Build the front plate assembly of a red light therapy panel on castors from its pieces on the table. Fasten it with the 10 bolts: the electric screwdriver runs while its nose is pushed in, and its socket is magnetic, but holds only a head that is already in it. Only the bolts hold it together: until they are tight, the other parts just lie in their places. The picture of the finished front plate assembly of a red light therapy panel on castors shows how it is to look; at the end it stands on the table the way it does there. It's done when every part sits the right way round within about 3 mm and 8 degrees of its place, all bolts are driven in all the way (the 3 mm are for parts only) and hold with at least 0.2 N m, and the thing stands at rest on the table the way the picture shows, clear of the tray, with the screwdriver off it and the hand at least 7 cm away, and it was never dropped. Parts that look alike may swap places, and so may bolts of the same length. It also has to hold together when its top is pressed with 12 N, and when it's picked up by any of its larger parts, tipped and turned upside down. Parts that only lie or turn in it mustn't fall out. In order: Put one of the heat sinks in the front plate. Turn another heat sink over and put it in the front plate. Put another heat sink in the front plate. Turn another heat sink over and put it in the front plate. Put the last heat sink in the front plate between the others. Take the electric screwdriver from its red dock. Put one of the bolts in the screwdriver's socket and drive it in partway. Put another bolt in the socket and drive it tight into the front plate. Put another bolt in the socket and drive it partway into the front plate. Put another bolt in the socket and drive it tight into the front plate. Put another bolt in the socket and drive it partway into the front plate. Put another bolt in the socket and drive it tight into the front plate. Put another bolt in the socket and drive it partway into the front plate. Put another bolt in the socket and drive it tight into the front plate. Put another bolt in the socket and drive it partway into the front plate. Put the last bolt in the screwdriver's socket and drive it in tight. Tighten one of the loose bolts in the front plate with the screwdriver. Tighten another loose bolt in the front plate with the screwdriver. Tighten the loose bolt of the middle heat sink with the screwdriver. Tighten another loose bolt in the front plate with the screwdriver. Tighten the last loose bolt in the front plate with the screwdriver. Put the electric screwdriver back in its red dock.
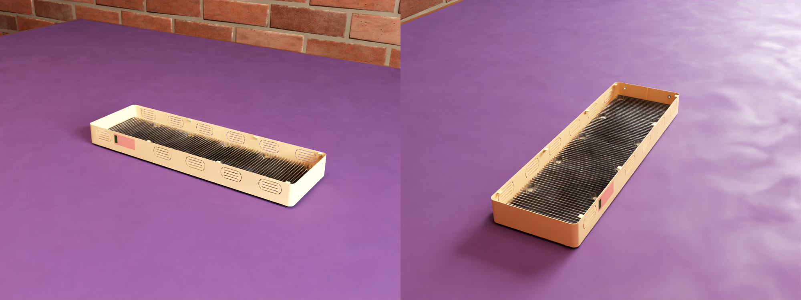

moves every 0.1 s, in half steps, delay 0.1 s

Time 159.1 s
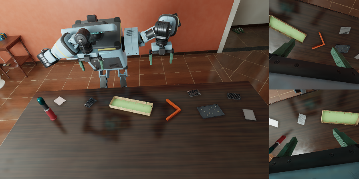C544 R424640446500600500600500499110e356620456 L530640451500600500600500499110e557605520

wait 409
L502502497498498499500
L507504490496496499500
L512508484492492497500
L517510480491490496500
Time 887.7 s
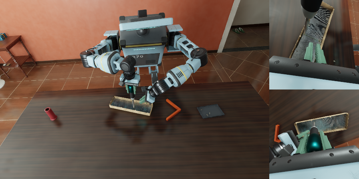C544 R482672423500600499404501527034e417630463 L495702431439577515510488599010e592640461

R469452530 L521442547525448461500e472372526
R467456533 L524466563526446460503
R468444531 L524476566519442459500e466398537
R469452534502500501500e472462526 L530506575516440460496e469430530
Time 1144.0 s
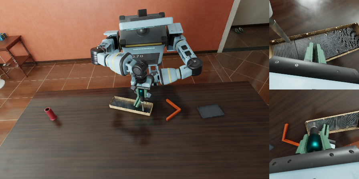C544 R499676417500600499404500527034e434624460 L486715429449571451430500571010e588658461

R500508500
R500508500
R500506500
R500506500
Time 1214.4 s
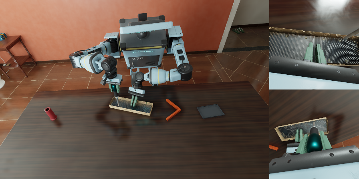C544 R455677431500600499404500527034e392638474 L480716431469570435410500543010e573666458

R501510498
R501508498
R498508499
R498506499
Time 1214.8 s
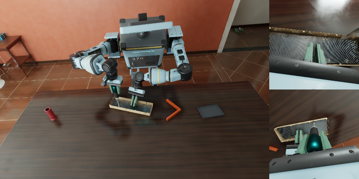C544 R455679431500600499404500527034e392639474 L480716431469570435410500543010e573666458

R500504500
R501504498
hold
hold
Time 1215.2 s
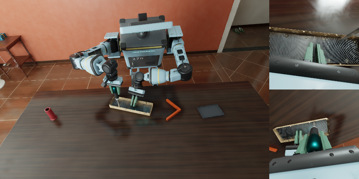C544 R455681431500600499404500527034e392640474 L480716431469570435410500543010e573666458

R500500500
hold
hold
hold
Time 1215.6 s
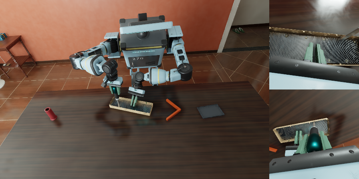C544 R455681431500600499404500527034e392640474 L480716431469570435410500543010e573666458

R501500498
hold
hold
hold
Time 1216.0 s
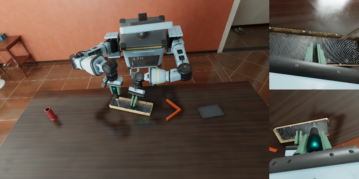C544 R455681431500600499404500527034e392640474 L480716431469570435410500543010e573666458

R500502500
R500506500
R500508500
R498510499
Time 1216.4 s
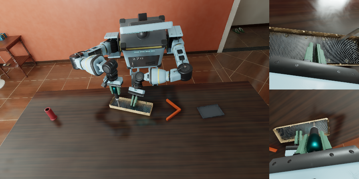C544 R455681431500600498404500527034e392640474 L480716431469570435410500543010e573666458

hold
R500510500
R501510498
R501510498
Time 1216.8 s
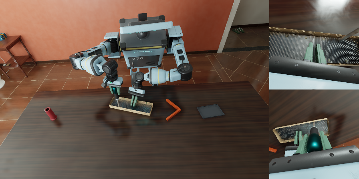C544 R455682431499600498404500527034e392640474 L480716431469570435410500543010e573666458

R501508498501500498500
R501510498
hold
R500510500
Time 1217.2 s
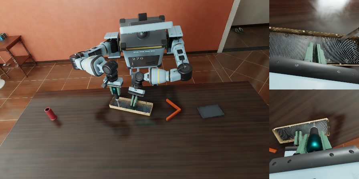C544 R455682431499600499404500527034e392641474 L480716431469570435410500543010e573666458

hold
hold
R501510498
hold
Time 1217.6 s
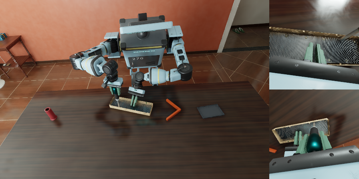C544 R455682431499600498404500527034e392641474 L480716431469570435410500543010e573666458

R501510498
hold
R501512498
hold
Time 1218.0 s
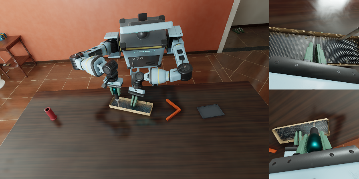C544 R455683431499600499404500527034e392641474 L480716431469570435410500543010e573666458

hold
hold
hold
R500510500
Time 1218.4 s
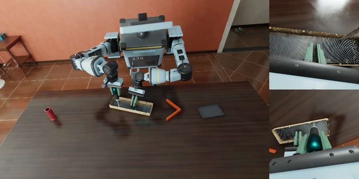C544 R455683431499600499404500527034e392641474 L480716431469570435410500543010e573666458

hold
hold
hold
hold
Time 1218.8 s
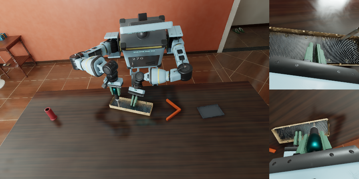C544 R455683431499600499403500526034e392641474 L480716431469570435410500543010e573666458

hold
Re509584487
hold
hold
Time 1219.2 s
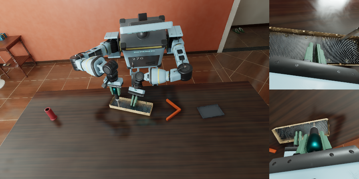C544 R455683431499600498404499526034e393646473 L480716431469569435410500543010e573666458

hold
R501510498
hold
R501506498e498494503
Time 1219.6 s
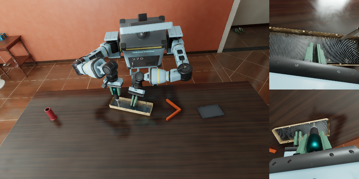C544 R455683431500600499404500527034e394651472 L480716431469570435410500543010e573666458

R503500500
R501496498e496484502
R500496500
R500492500e495482504
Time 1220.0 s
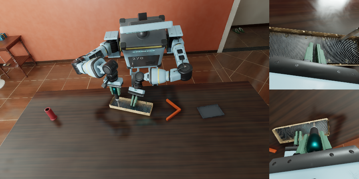C544 R455682431499600499404500527034e393648472 L480716431469569435410500543010e573666458

R501490498
hold
hold
R500500500
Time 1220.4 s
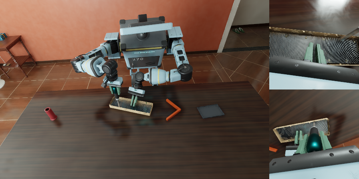C544 R455681431500600499404500527034e393646473 L480716431469570435410500543010e573667458

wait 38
R500496500
R500490500e499488502
R496482499e497476505
R488478504
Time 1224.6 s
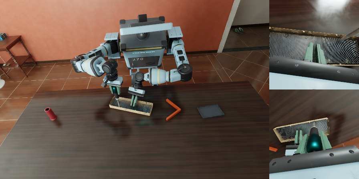C544 R455680431500600499404500527034e393645473 L480716431469570435410500543010e573667458

R475476507e482476519
R462478512e472470529
R455482515 Le500506500
R454492516e467494533
